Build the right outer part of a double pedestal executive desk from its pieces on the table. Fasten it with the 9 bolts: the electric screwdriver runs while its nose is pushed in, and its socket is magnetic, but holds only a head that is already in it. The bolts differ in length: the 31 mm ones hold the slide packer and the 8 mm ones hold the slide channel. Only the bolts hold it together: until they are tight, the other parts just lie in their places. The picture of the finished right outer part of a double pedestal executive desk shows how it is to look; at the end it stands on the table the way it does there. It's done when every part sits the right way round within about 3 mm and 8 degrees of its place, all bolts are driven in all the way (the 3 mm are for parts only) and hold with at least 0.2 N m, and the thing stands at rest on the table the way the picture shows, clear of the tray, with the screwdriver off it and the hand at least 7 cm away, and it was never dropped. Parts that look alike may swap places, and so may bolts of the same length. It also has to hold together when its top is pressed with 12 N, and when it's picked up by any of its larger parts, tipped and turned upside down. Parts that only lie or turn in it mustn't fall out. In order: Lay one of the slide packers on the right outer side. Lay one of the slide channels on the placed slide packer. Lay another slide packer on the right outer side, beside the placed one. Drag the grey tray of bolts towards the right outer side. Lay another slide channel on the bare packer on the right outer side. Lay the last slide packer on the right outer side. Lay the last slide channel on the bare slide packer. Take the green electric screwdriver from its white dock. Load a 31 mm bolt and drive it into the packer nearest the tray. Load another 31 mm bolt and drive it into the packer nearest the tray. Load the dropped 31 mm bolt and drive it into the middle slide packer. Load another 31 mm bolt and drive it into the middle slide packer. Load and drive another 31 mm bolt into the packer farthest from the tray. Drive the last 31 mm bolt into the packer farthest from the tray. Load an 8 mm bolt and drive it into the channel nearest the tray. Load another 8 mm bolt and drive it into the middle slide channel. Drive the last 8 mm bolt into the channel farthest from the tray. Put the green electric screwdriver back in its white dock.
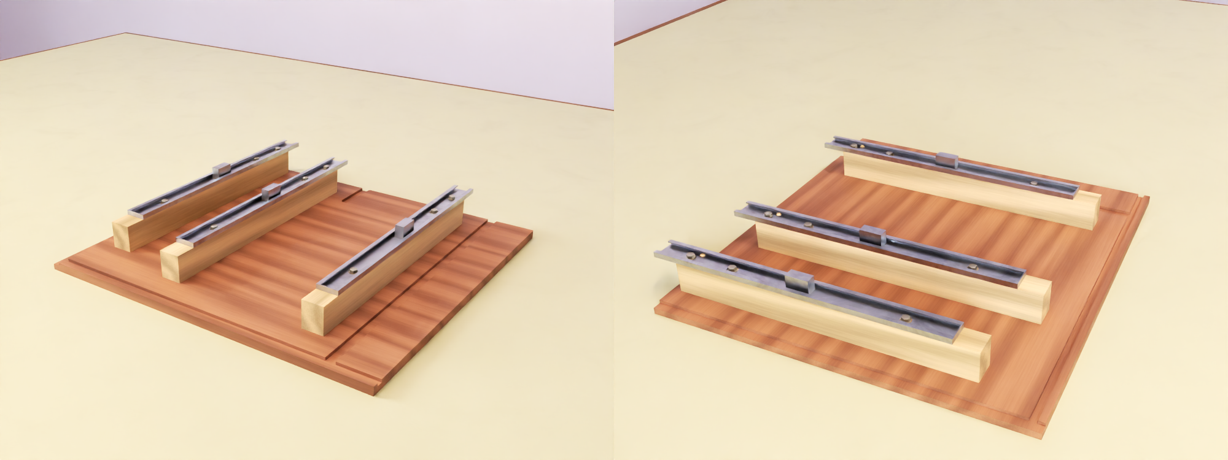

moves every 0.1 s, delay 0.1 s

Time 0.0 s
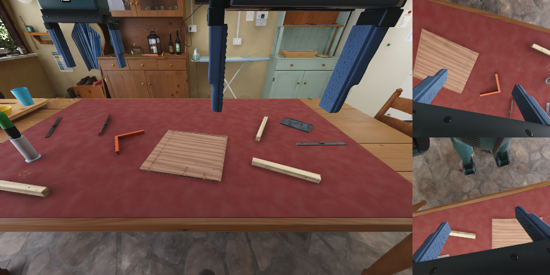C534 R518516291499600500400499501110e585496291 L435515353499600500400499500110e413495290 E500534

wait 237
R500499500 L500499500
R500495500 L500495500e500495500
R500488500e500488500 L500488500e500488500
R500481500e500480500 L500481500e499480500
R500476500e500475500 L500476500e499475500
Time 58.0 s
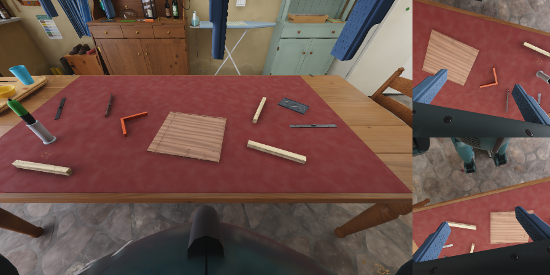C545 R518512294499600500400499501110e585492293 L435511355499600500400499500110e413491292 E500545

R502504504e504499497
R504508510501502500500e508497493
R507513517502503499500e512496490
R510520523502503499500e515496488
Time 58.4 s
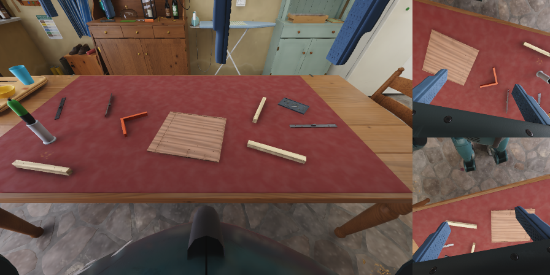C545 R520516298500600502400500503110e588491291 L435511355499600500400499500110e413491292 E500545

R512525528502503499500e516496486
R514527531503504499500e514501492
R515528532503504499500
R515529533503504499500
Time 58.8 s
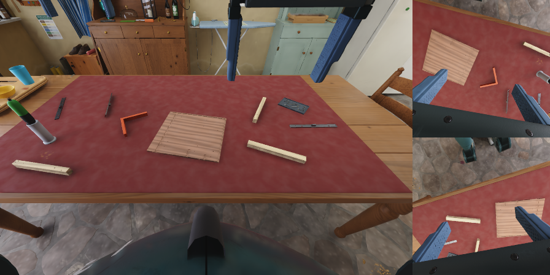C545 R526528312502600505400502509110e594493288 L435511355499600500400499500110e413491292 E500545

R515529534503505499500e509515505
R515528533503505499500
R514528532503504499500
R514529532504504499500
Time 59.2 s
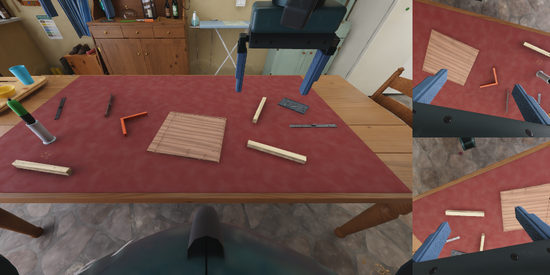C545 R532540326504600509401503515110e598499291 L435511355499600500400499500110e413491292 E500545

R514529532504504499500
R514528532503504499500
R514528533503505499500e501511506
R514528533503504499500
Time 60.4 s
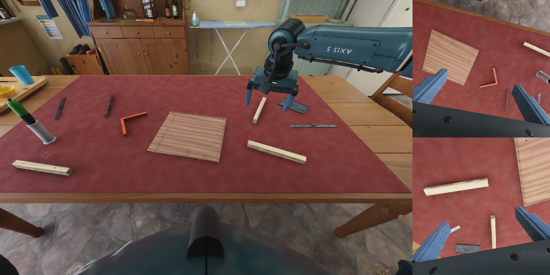C545 R553579370511597521406502535110e596520302 L435512355499600500400499500110e413491292 E500545

R513529533504504500500
R513529533503504499500
R513528533503504499500
R512525530504504500500
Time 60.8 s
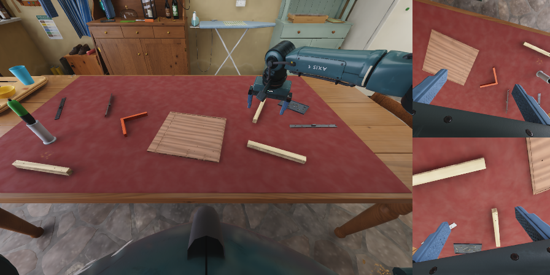C545 R559592385513596524409502541110e589528307 L435512355499600500400499500110e413491292 E500545

R511521525504503501500
R508515519503502500500
R505509513
R502505507501501500500
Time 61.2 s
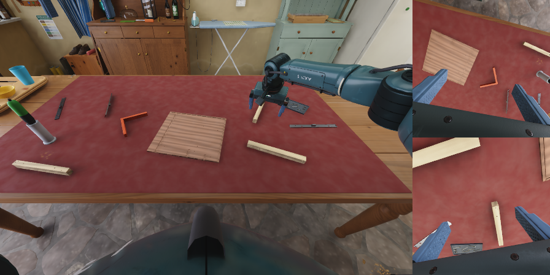C545 R563599393514595527410501544110e583534309 L435512355499600500400499500110e413491292 E500545

hold
hold
hold
hold
B502499500
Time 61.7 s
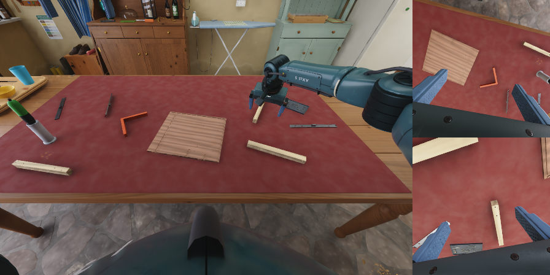C545 R563600394514595528410500545110e583535310 L435512355499600500400499500110e413491292 E500545

B511497500
B525493500
B539489500
B548486500
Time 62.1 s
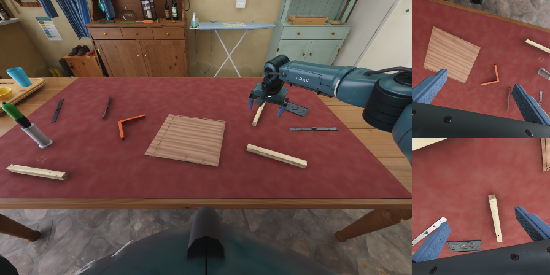C545 R563599394514595528410500545110e583535310 L435511355499600500400499500110e413491293 E500545

B553484500
B554484500
B551485500
B543487500
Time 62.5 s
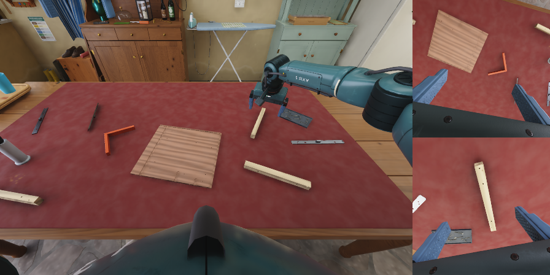C545 R563600394514595528410500545110e583535309 L435512355499600500400499500110e413491292 E500545

B531491500
B517495500
hold
hold
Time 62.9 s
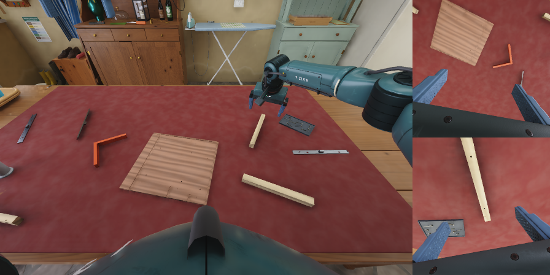C545 R563600394514595528410500545110e583535309 L435512355499600500400499500110e413491292 E500545

hold
hold
hold
hold
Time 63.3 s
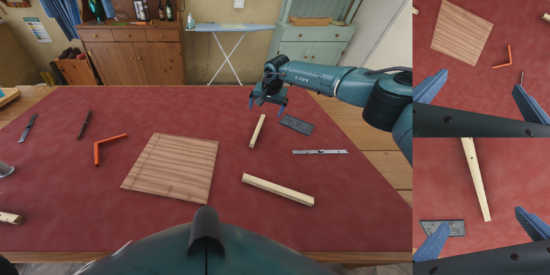C545 R563600394514595528410500545110e583535310 L435512355499600500400499500110e413491292 E500545

hold
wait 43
R500500500500500500482
R500502500
R500506500500500500460
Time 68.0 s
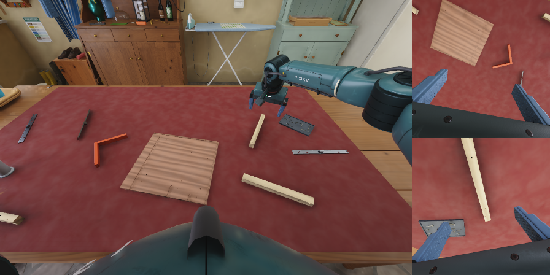C545 R563600394514595528410500545099e583535310 L435512355499600500400499500110e413491292 E500545

R499513499500500501464
R499520498501500501460
R499526498501500501460
R499529499500500501467
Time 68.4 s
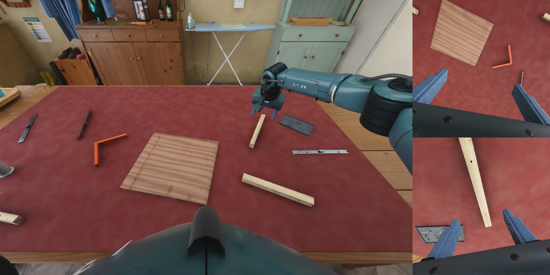C545 R563608393513595529410499545063e583539310 L435512355499600500400499500110e413491292 E500545

R499527500
R500522501501500501500
R500514501
R500508501
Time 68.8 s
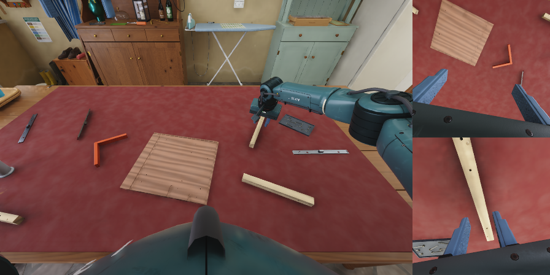C545 R563618393512595529410497544039e581544310 L435512355499600500400499500110e413491292 E500545

hold
R500501500
hold
hold
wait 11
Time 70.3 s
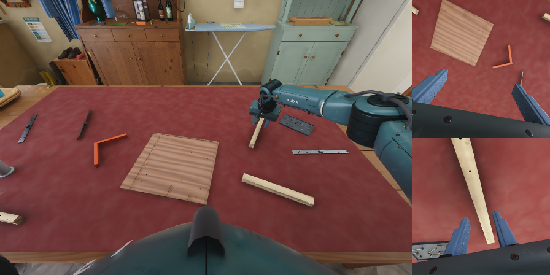C545 R563619393512595529410497544039e581545310 L435512355499600500400499500110e413491292 E500545

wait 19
R499502500
R499504500499500499500
R498508500
R498512499499500498500
R499514499
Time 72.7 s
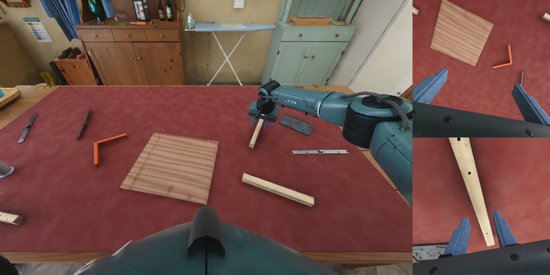C545 R562622393513595528410499544039e578547310 L435512355499600500400499500110e413491292 E500545

R498513500
R500510500
R500507500
R500504500
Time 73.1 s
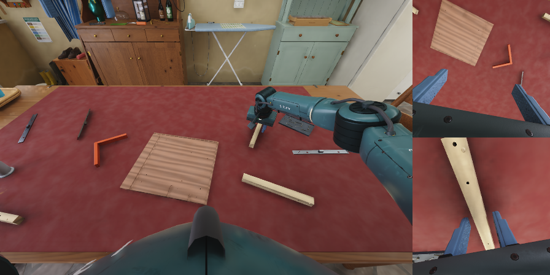C545 R562627393514595528410500544039e576550311 L435512355499600500400499500110e413491292 E500545

hold
hold
R500500500500500500461
hold
hold
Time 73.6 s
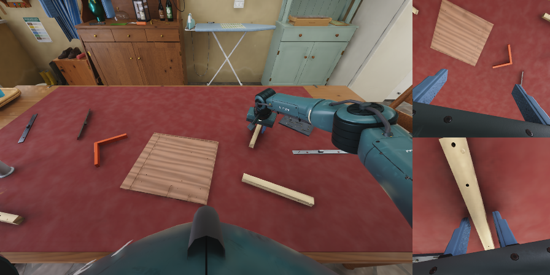C545 R562627393514595528410500544035e576550311 L435512355499600500400499500110e413491292 E500545

hold
hold
hold
hold
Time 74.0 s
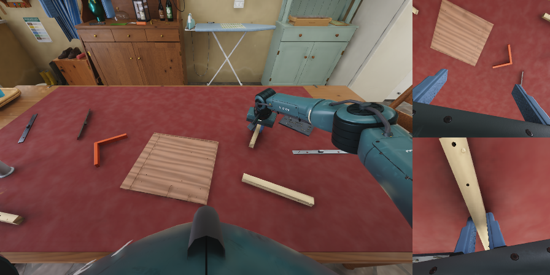C545 R562627393514595528410500544018e576550311 L435512355499600500400499500110e413491292 E500545

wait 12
R500499500
R500497500
R500493500
R499488499
R497483497500499500500
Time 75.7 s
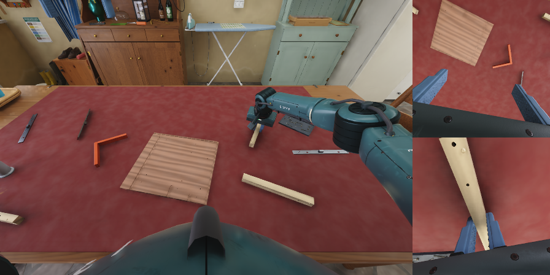C545 R562625393514595528410500545018e577548311 L435512355499600500400499500110e413491292 E500545

R491480492499498500500
R486479487499498500500
R479481481500498500500
R474485475500497500500
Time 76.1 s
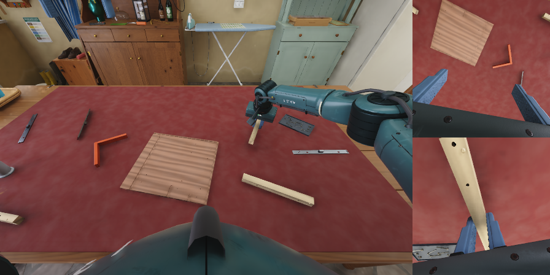C545 R557616389513595528409500542018e583541309 L435512355499600500400499500110e413491292 E500545

R471489472500496500500
R469492471499496500500
R468495470499496500500
R467497470500496500500
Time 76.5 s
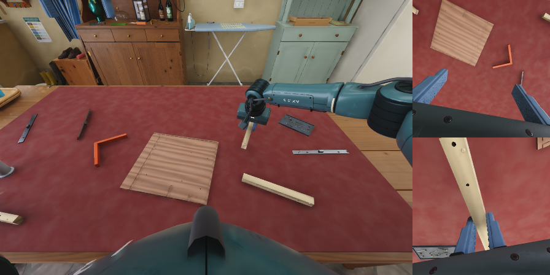C545 R543612377512595529407500537018e586536309 L435512355499600500400499500110e413491292 E500545

R468498471500496500500
R468498471499496500500
R469499471499497500500e490493503
R469501472500497500500 Le500500500
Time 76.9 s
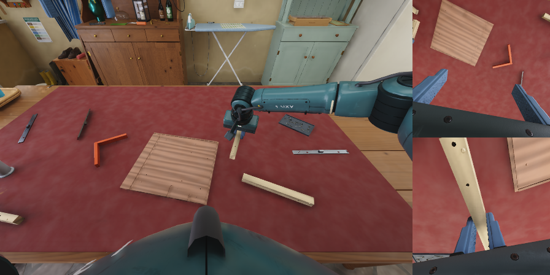C545 R529611363510595529405500531018e583533310 L435511355499600500400499500110e413491292 E500545

R469502471500496500500
R469502471500496500500
R469505470500496500500
R468507471500496500500
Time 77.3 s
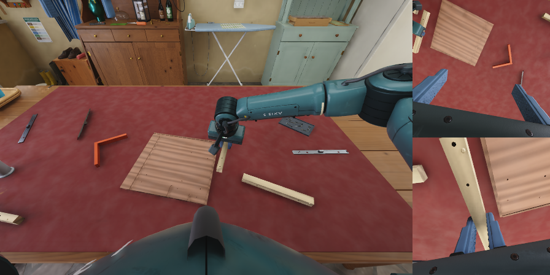C545 R515612351508595530403500526018e576533312 L435512355499600500400499500110e413491292 E500545

R469509472500496500500
R472511474500497500500
R478514479499497501500
R484514486500497501500
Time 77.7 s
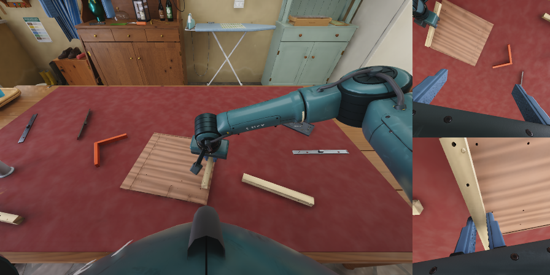C545 R502617339507595531402500521018e567536314 L435512355499600500400499500110e413491292 E500545

R491512493
R496510498
R499507500
R500504501
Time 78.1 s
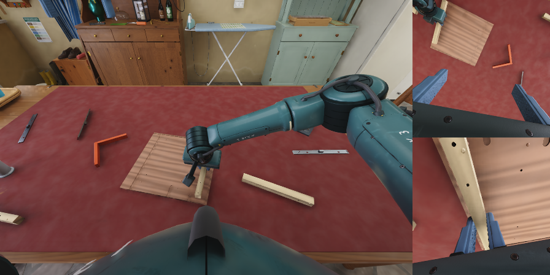C545 R498622336506595531402500519018e564539314 L435512355499600500400499500110e413491292 E500545

hold
R500500500
hold
R500500500
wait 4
